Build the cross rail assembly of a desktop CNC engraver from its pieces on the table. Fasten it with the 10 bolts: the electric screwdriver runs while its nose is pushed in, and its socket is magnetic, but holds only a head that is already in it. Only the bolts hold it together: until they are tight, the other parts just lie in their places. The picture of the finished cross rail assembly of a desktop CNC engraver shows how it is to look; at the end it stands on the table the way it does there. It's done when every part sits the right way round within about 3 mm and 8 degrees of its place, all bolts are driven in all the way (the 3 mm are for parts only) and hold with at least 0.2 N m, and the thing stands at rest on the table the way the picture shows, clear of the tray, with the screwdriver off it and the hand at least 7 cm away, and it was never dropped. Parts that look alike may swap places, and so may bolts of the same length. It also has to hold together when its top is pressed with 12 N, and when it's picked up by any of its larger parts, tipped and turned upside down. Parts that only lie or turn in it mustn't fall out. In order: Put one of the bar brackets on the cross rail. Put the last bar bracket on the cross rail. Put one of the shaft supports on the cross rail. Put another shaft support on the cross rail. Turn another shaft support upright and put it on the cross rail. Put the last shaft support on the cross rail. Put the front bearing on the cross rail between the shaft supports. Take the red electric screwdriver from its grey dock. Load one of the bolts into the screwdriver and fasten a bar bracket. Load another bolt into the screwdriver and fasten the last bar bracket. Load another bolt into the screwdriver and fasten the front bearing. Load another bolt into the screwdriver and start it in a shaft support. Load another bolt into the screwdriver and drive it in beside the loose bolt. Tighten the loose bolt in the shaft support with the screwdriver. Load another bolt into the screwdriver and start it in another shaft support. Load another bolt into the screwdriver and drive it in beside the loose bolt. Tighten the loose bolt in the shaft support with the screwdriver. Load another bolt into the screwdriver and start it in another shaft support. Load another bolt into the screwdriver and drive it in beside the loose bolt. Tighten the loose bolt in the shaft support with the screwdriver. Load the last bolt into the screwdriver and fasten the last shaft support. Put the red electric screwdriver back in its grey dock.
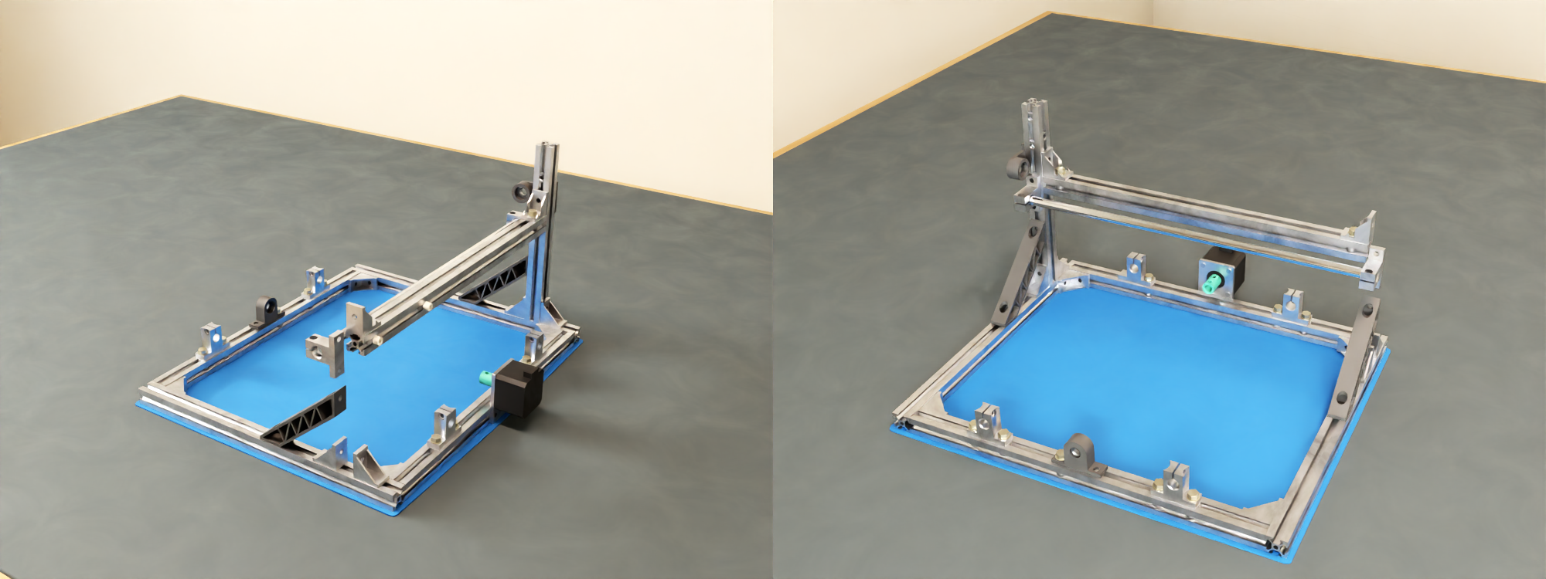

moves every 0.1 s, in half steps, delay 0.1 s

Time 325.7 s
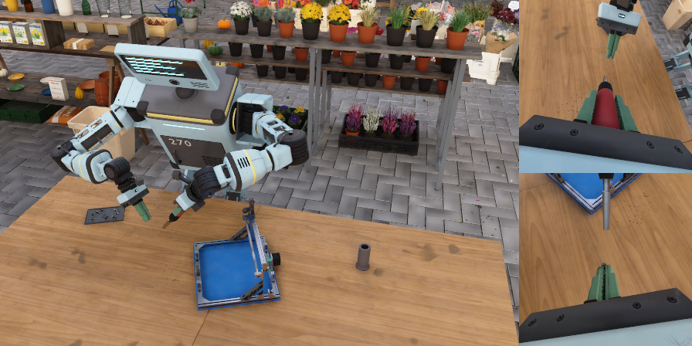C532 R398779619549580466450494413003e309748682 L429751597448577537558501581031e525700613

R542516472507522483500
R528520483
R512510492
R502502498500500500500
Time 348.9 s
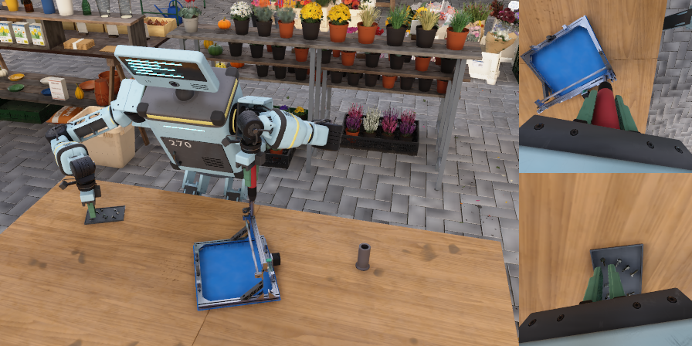C532 R335791645499600501474499596012e294740709 L491729605499600504552497586031e556702634

hold
hold
hold
hold
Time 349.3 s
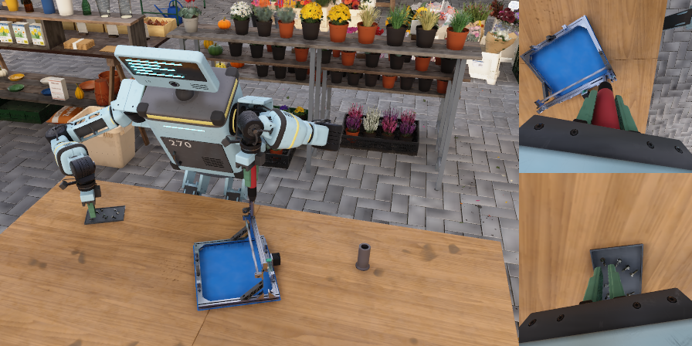C532 R335791645499600501474499596012e294740709 L491729605499600504552497586031e556702634

hold
hold
hold
hold
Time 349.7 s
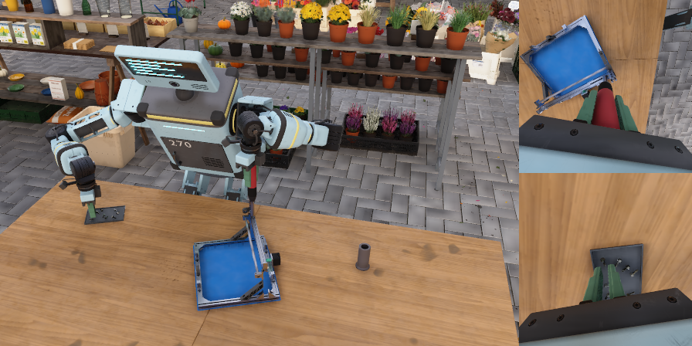C532 R335791645499600501474499596012e294740709 L491729605499600504552497586031e556702634

hold
hold
hold
hold
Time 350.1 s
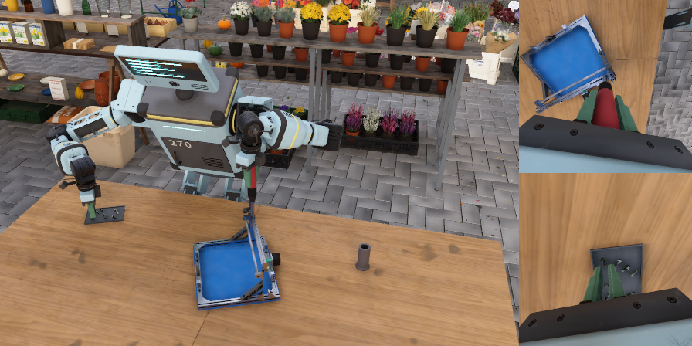C532 R335791645499600501474499596012e294740709 L491729605499600504552497586031e556702635

hold
hold
hold
hold
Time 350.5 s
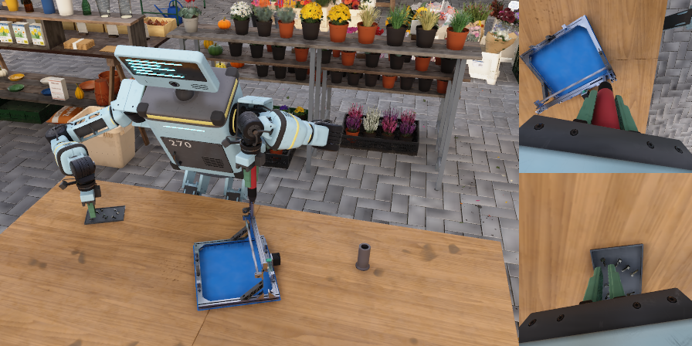C532 R335791645499600501474499596012e294740709 L491730605499600504552497586031e556702635

hold
hold
hold
hold
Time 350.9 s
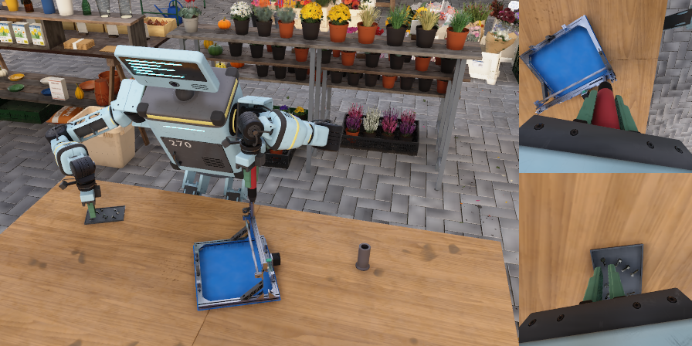C532 R335791645499600501474499596012e294740709 L491730605499600504552497586031e556702635

hold
R500504498 L500508498
R498508498500500498500
R498510500
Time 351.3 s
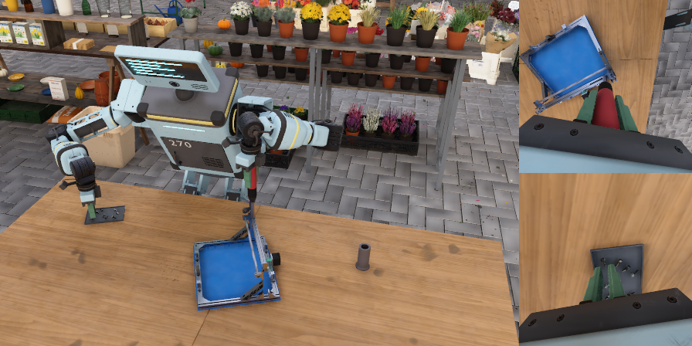C532 R335792645500600501474499596012e294740709 L491730605499600504551497586031e556702635

R500510500
R500512500
R500512498
R500512498
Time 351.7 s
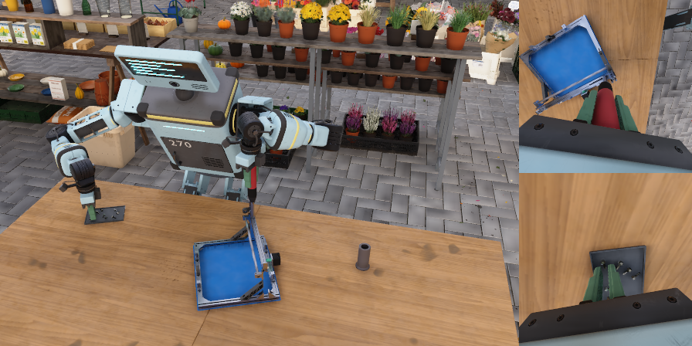C532 R335794645500600501474499596012e294741709 L491730605499600504552497586031e556702635

R500512498
R500512500
R500512500
R500508498
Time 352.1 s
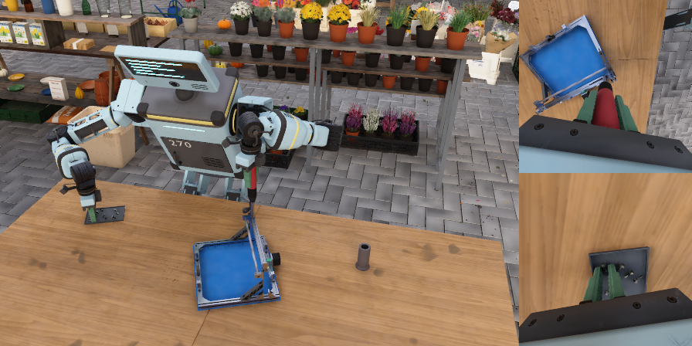C532 R335796645500600501474499596011e294742710 L491730605499600504552497586031e556702635

R500500500 L500500498500500500500
hold
hold
L500504500
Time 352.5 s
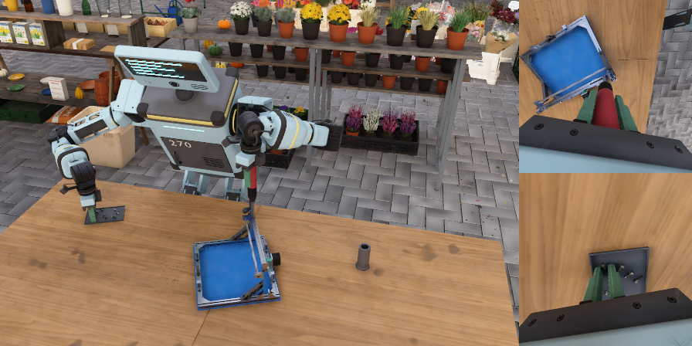C532 R335796645500600501474499596012e294742710 L491729605499600505551497586031e556702634

hold
hold
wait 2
R500500500500500500488
hold
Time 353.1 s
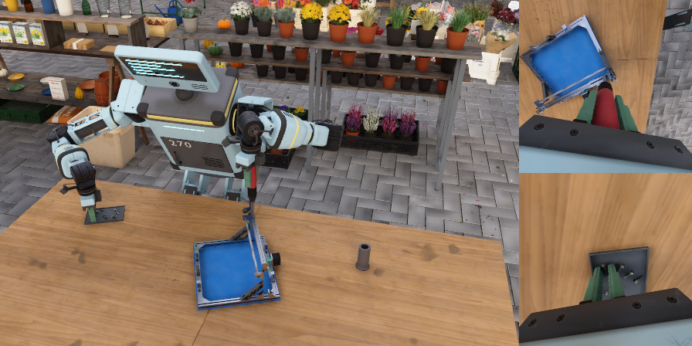C532 R335796645500600501474499596012e294742710 L491729605499600504552497586031e556702635

hold
hold
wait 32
R502496498 L500502498
R509478496500498500500 L500492498
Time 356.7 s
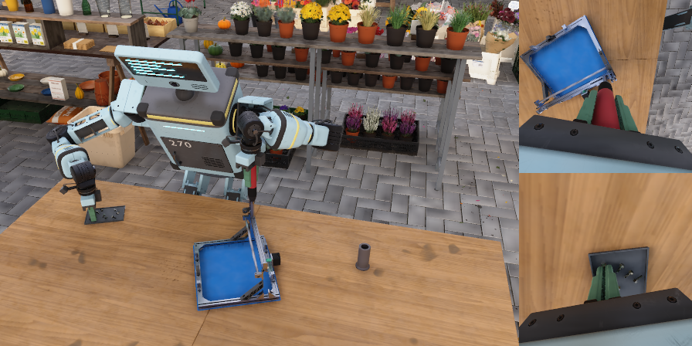C532 R335796645500600501474499596003e294742710 L491729605499600504552497586031e556702634

R518458491498492498500 L500478500
R542456482493472493500 L502462502
R566466474488450487500 L498452500500500500500
R573478472484438487500 L475458483503500505500
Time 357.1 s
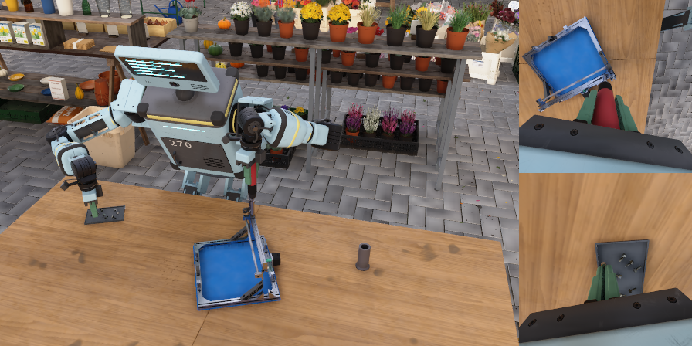C532 R342788642504600498460503591003e295742704 L491724605499600504552497586031e554700633

R569484471482434488500 L450472466506502509500e463470470
R563490470480434490500 L428496463509502514500
R560492473478434489500 L416514471513502519500
R560492475475432491500 L410532482515504525500
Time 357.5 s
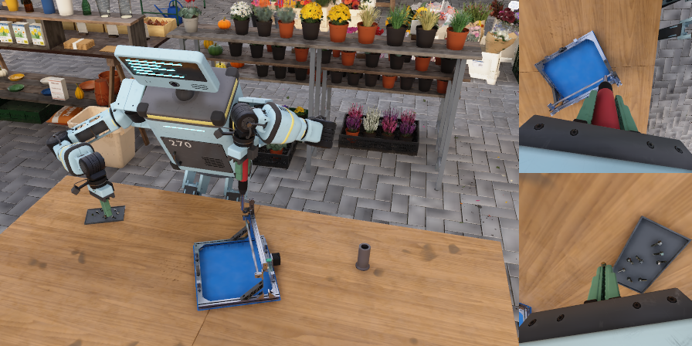C532 R356785636516598490422519560003e298745699 L479720598491599510553496585031e545697626

R560490475473432493500 L411540489517504530500e470518474
R560490475470434496500e510506482 L414546493517502530500
R560490475468436496500 L415546496517502530500
R558488475466438497500 L417548496517504530500e470548474
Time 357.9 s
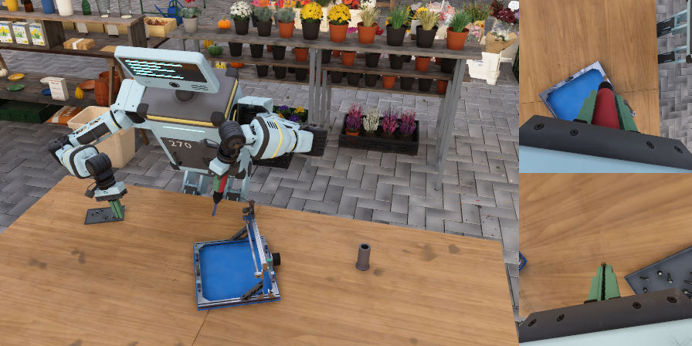C532 R371782630530593479405531504003e301746694 L458730596469592524556497583031e539701620

R560492475465438499500e512512478 L419554496517504528500
R561488471463438501500 L419552498515502525500e466548477
R563484468459440502500e521504476 L418546502511502525500
R567496472458442504500 L423552507510502520500e465544481
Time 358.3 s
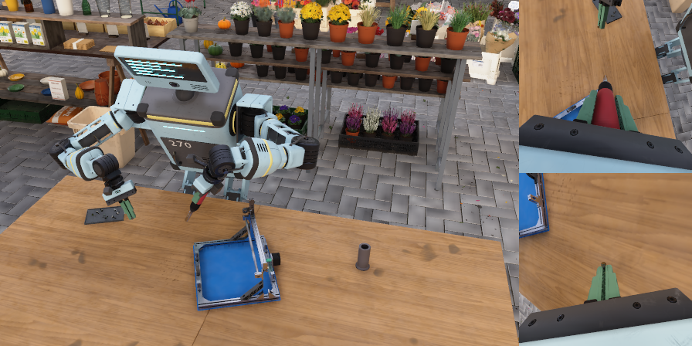C532 R383780624540587472413527459003e305748689 L443740595455583533558499581031e531712614

R569494471460444506500 L431544509509500516500
R570490465460450506500 L447528510
R568502466467460504500 L467528512
R552512474479476502500 L484514509500500502500
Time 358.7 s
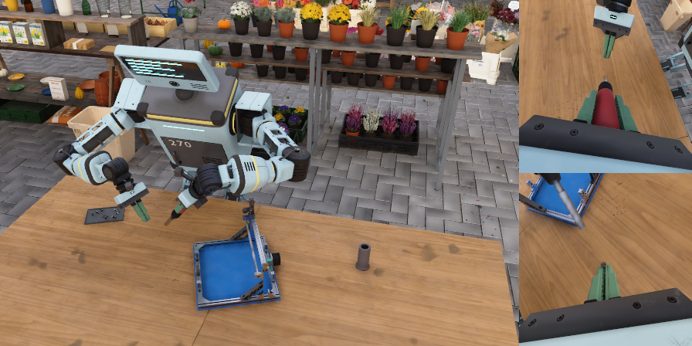C532 R398779618549580465436506423003e311752681 L429749597448576538558500581031e525717612

R534520482
R518514491
hold
hold
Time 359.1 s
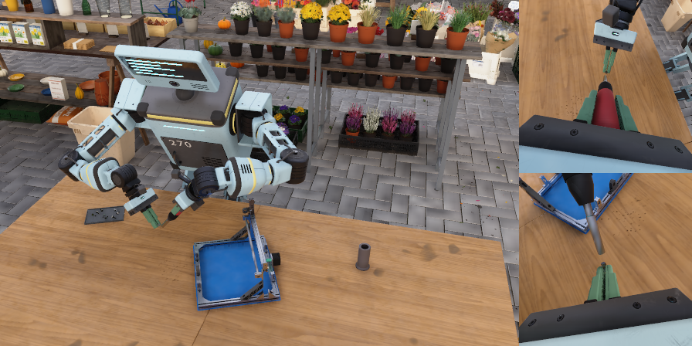C532 R405782614552578464442501419003e315755678 L428750597447576537558501581031e525717612

hold
hold
R500502500
hold
hold
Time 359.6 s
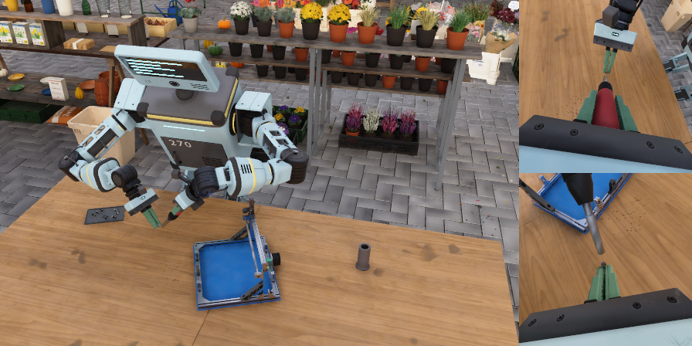C532 R404782614551578464441501419003e315755679 L428750597447576537558501581031e525717612

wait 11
L498496502
L493494507
L487494512
L486500511
R500498500 L488504510
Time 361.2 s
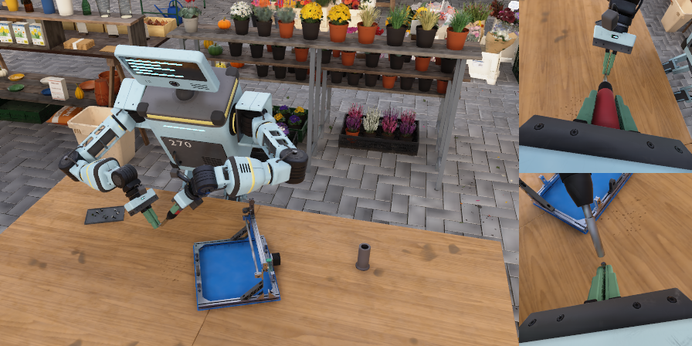C532 R404782614551578464441501419003e315755679 L426750599447576537558501581031e524717611

L490506508
L495504507497506504500
L495502505490518510500
R500498500498500500500 L495500503483528513500
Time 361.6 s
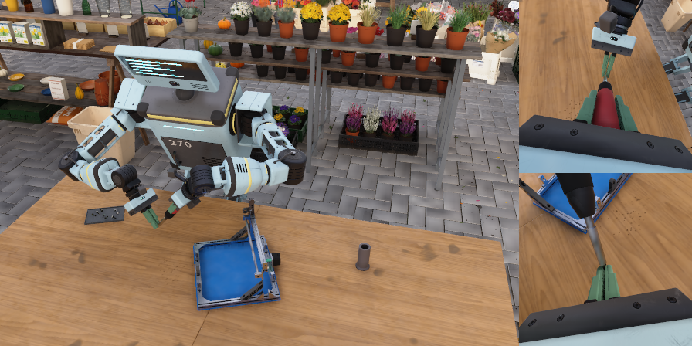C532 R404782614551578464441501419003e315755678 L425751600447576537561504579031e523718611

L496502499481530515500
L498504498480530517500
L502504498480530517500e500504500
L504504501481530515500
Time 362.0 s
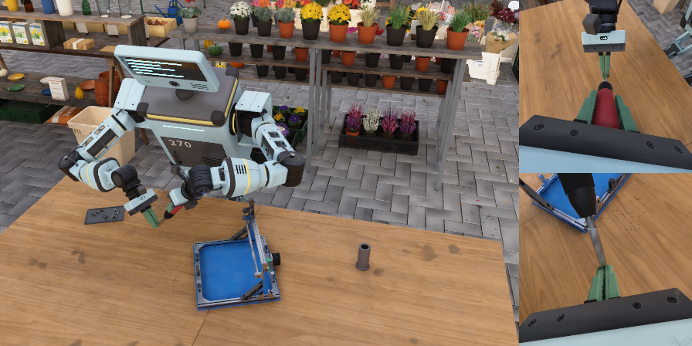C532 R404782614551578464441501419003e315755679 L424751600448576538576521562031e523720611

L504502503479530514500
L501500504479530514500
L501500504481530515500
L499500504481530515500
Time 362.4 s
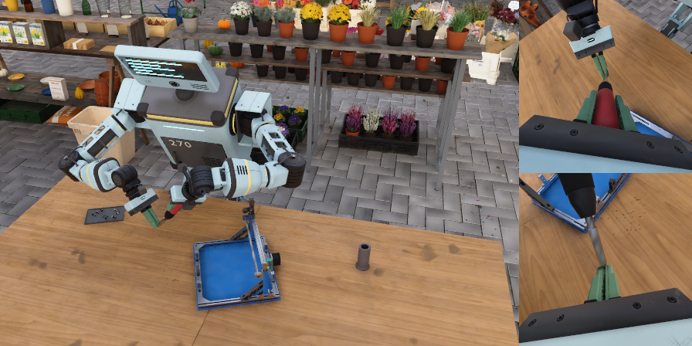C532 R404782614551578464441501419003e315755679 L425751600448576538584540536031e523721611

L495498503481530513500
L496498501481530513500
L496500501481530515500
L498502500482530517500
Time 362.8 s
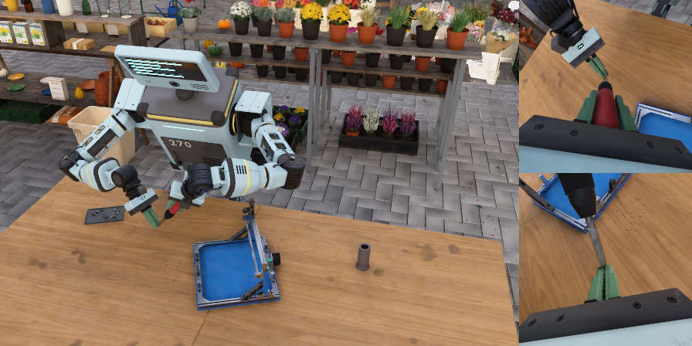C532 R404782614551578464441501419003e315755679 L425751600449577538585550514031e522723611

L500504500481530515500
L500504500495508503500
L499504504526462481500e504488499
L499504506550426463500
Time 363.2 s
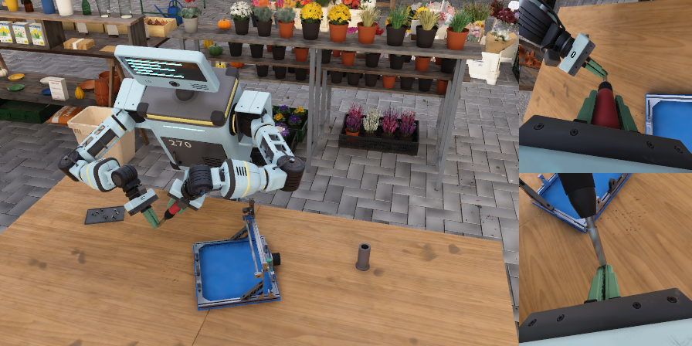C532 R404782614551578464441501419003e315755678 L425751600449577538584555503031e522723611

L499500506558414456500
L497498504559414457500
L498502502559414457500e504476501
L498502502550430465500
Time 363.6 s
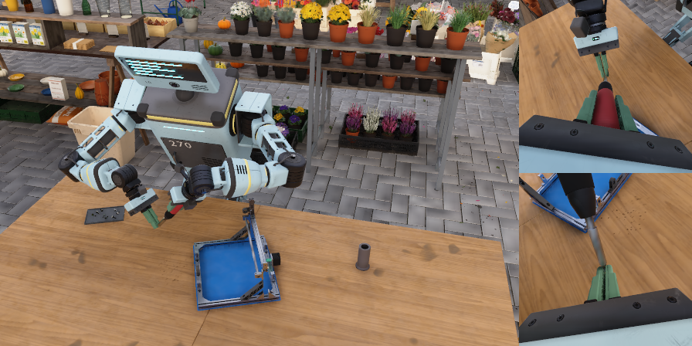C532 R404782614551578464442501419002e315755678 L424752601447576538565508575031e523719611

L500500502526462481500
hold
hold
hold
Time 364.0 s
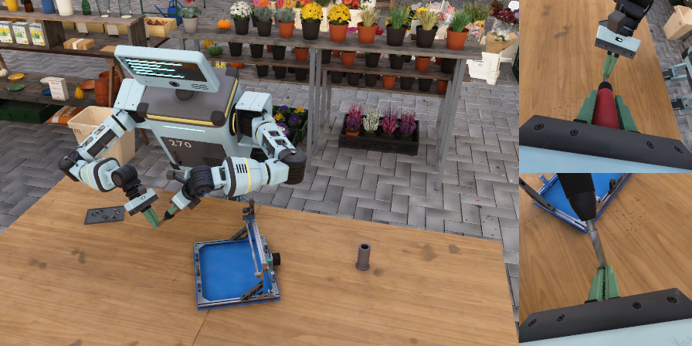C532 R404782614551578464441501419002e315755679 L424752601447576537552495585031e524717611

hold
hold
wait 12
R500500500500500500515
R500500500500500500510
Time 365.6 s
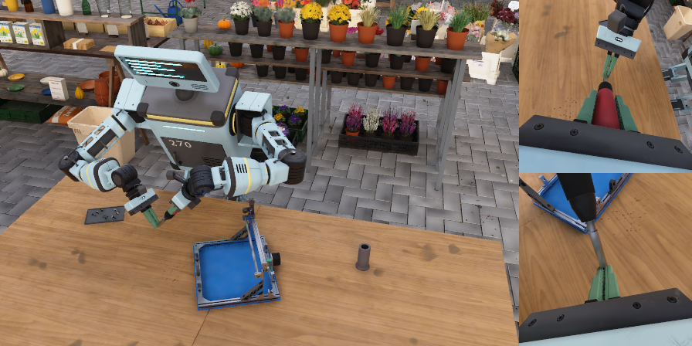C532 R404782614551578464442501419002e315755679 L424752601447576537552495585031e524717611

L500498500
hold
L500496498
R495494505 L512484490
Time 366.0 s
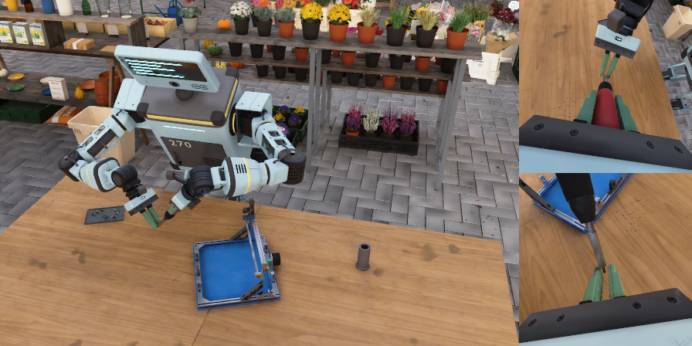C532 R404782614551578464442501419012e315755678 L424752601447576538552494585031e524717611

R486484511 L529470479500498498500
R468476520509510498503 L550460463499494494500
R450476527518522493500 L567458452496492487500
R443488532528536491496 L577458442495490483500
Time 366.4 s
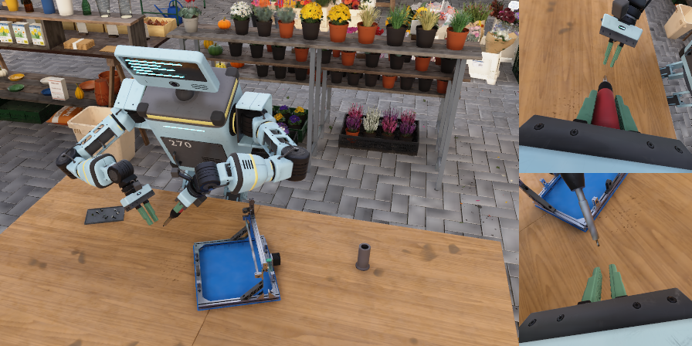C532 R398777618550579465435507424015e310752683 L434745594450579535549492587031e528713612

R440500533536548491500e471484533 L579458440494488480500e518460510
R445508530538552491500 L581460440492486478500
R448510528538556491500 L581458440491484476500
R450510527538558491500 L581458439491482474500
